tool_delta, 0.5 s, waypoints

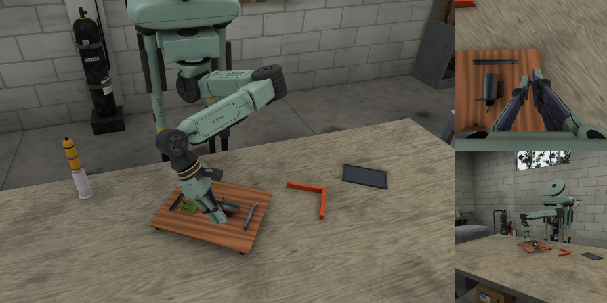R -35 680 646, 45 87 -20, -37 -2 -93, 6. Base. Camera 779, -1 58 81, 100 1 0

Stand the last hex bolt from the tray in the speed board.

R423462473498433502494 B500500500
